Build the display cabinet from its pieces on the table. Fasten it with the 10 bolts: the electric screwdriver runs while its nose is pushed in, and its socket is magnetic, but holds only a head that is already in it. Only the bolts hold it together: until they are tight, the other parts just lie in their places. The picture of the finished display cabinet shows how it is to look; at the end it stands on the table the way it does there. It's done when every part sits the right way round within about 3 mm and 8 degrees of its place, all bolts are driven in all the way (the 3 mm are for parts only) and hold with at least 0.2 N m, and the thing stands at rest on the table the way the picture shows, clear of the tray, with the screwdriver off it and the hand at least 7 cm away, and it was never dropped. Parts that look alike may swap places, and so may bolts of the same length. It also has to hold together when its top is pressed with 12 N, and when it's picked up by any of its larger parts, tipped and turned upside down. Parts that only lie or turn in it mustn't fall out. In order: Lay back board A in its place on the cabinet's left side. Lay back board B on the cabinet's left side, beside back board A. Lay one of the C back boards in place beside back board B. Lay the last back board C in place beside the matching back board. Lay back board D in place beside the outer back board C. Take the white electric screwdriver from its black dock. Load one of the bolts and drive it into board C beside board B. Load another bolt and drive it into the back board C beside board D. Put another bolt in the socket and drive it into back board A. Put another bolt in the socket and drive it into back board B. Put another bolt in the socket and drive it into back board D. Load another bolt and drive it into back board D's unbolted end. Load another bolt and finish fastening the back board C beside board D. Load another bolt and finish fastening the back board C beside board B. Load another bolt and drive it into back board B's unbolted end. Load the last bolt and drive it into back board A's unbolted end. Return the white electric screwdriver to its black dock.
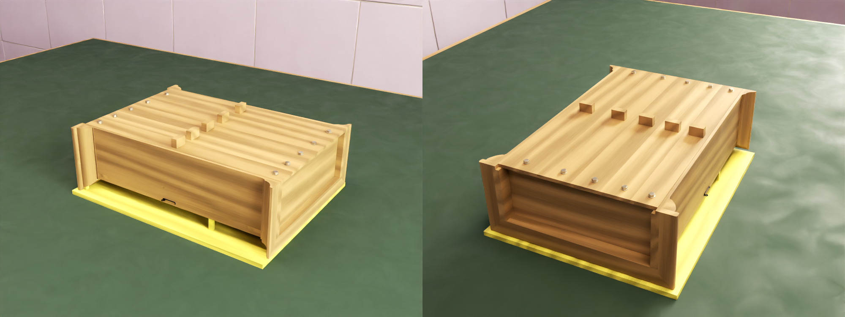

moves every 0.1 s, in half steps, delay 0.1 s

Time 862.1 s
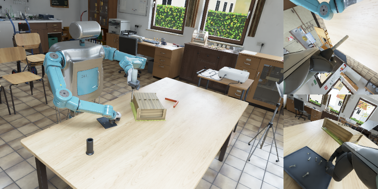C524 R469706581482591536576489564000t518539606i519552608m506544567e396641530 L512625563588530463545470584000t537435602i520466573m506466572e506614666

R525492508516524501500 L497506497499508502500
R525488506516524501500 L497508495502510501500
R523486507516524501500 L499508496502510501500
R522486505516524501500 L499506497499510502500
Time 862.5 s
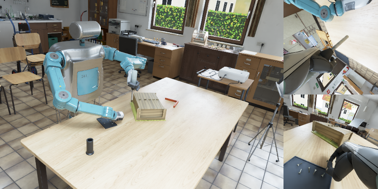C524 R474704583489586550586483548000t518539606i519552608m506544567e395644531 L511626562585530457551470580000t537435602i520466573m505466572e506615667

R520488504518522502500 L496506499499510502500
R522488503519522500500 L496508499500510500500
R522486503521522501500i501497497 L496510499502510501500
R521486501520522502500 L497508497501510503500
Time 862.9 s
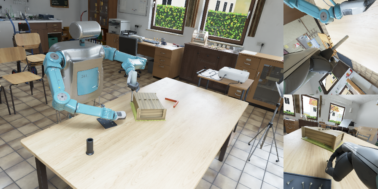C524 R479701585498578563593478530000t518539606i519552608m506544567e393647532 L511629561582530451557470577000t537435602i520466573m505466572e507616670

R521484499520520502500 L497506497499510502500m501492481
R521482501521520501500i500497498 L497508497500510500500
R521482501521520501500 L496508499502510501500
R517482499523520501500 L496508499501510503500
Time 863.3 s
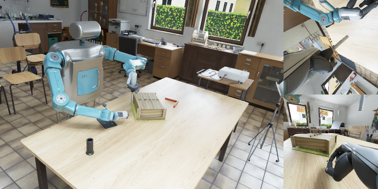C524 R484696585507567574597477512000t518539606i519552607m506544567e391650534 L510630560578529445562470572000t537435602i520466573m505466572e507616671

R518482495523518501500 L496506499499510502500
R518480495523518501500e494512506 L497508497502510501500
R518480495525518502500 L497508497502510501500
R515480492525516500500 L497506497500508500500
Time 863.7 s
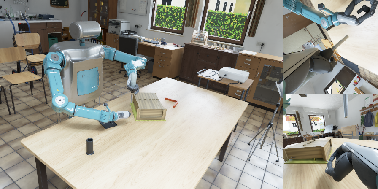C524 R489692585517553583597477494000t518539606i519552607m506544567e390653536 L509632559574529439567470567000t537435602i520466573m505466572e507616673

R515478492525516500500 L496506499499508502500
R514478490525516500500 L496504499501508503500
R514476490525514500500 L499504497502506501500
R514478488525514500500 L499504497502506501500
